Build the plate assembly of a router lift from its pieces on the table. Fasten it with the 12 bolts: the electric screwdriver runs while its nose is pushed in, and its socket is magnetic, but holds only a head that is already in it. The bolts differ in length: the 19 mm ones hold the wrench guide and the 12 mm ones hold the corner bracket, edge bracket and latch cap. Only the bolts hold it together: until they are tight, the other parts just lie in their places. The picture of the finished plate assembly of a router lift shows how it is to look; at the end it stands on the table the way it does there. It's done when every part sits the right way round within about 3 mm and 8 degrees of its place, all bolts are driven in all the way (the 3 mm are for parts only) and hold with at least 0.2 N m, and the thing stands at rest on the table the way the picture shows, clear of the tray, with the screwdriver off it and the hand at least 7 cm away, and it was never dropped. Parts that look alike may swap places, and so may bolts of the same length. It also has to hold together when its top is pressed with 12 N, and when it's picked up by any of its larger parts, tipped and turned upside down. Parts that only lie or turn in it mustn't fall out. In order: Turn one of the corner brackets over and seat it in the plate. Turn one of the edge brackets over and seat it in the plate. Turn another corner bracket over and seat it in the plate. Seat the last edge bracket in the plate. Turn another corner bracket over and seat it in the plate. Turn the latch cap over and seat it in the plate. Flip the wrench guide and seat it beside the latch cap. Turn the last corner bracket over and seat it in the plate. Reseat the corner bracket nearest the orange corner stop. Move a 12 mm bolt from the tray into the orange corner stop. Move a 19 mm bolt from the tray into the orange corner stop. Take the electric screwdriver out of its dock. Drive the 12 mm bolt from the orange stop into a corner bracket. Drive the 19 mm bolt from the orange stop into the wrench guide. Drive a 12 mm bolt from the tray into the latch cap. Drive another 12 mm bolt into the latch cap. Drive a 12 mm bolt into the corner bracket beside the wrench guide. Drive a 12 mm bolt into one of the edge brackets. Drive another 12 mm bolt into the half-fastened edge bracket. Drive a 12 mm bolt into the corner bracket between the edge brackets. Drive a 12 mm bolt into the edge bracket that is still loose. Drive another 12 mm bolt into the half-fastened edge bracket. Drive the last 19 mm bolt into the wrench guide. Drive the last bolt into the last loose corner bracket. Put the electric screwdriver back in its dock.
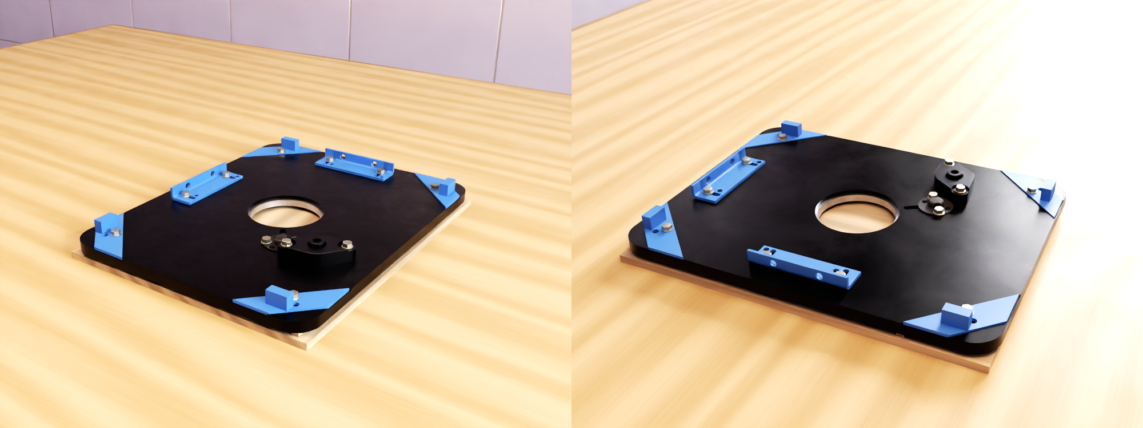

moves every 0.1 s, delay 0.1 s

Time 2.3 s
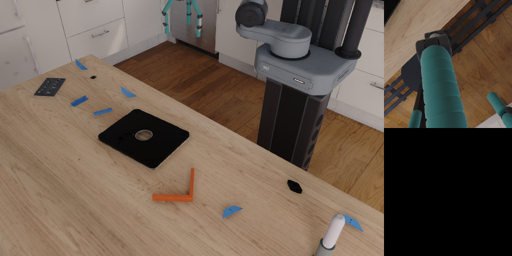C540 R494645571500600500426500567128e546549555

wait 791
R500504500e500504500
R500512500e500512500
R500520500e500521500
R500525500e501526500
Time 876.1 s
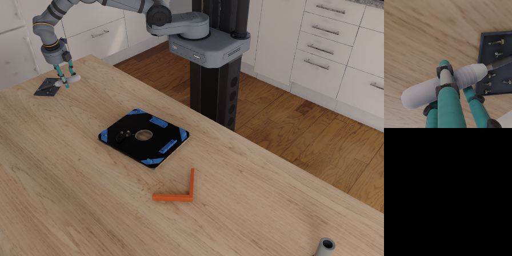C540 R357713587505598521416515447044e402609583

R501499490500508500500
hold
hold
R500500500
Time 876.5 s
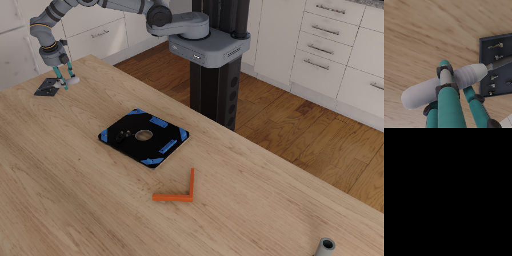C540 R357713584506598520413515453044e402610582

hold
hold
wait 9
R500498501500499500500
R499498505500497500500
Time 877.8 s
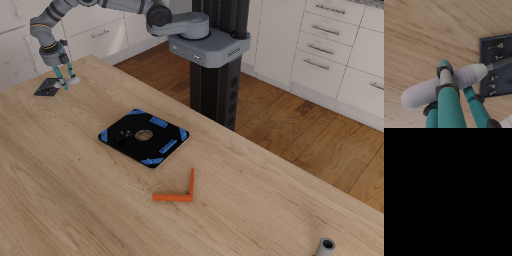C540 R357713584506598520413515453044e402610582

R498498507500495500500
R497498505
R496498501
R496499500
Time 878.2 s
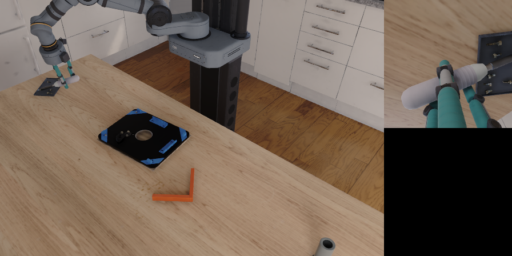C540 R356713587506598521415516449044e401610583

R497500500
R498501501
hold
R499502500
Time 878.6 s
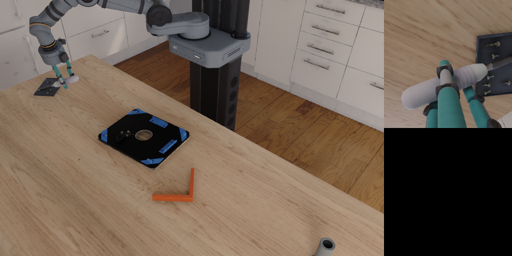C540 R356713587506598521415516449044e401611583

hold
hold
hold
hold
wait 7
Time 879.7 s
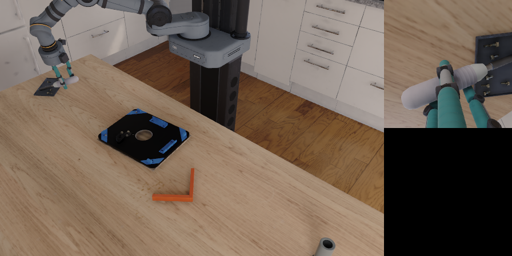C540 R355714587505598521415515449044e401611583

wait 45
R502498501
R504495500
R505490499
R509486497499500499500
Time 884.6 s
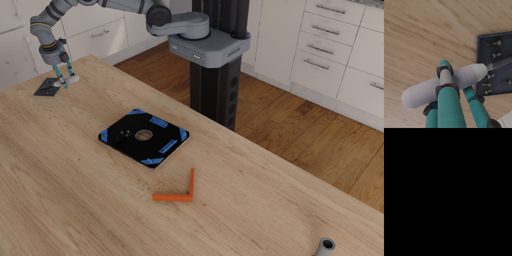C540 R357712587505598521415515449044e402609583

R516482493498501496500
R524482488497501493500
R531483482495501491500
R538485477494502489500
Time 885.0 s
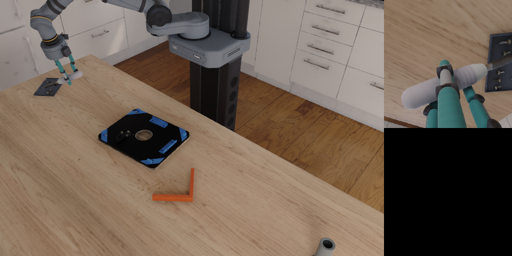C540 R366705582514598515416520449044e405603583

R543486475494503487500
R545487474494503486500
R544488475494502486500
R545487475494502485500
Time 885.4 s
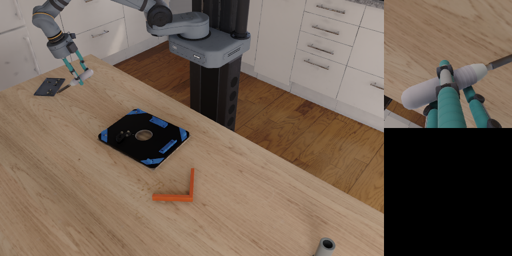C540 R384699571532594506419531450044e409598581

R545486475495502484500
R544486475496502485500
R544487474497502485500
R544487474497502484500
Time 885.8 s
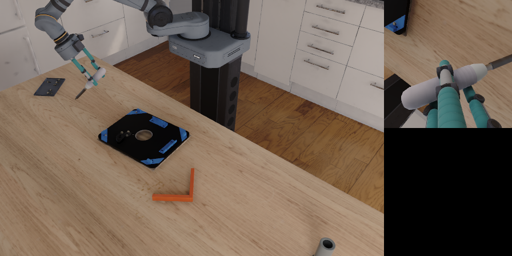C540 R401694561550587500425543450044e410597578

R546487474497502483500
R545487476498501484500
R546487475498501484500
R546487474499501484500
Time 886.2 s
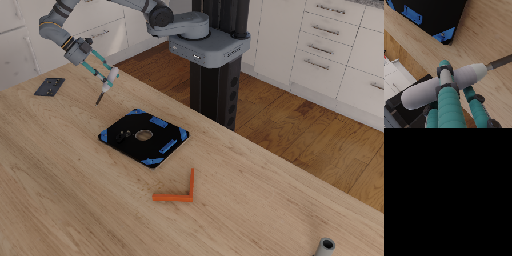C540 R423688549571570495438559449044e412599571

R546487475500501484500
R545487475500501484500
R546487476500500484500
R546487476501500484500
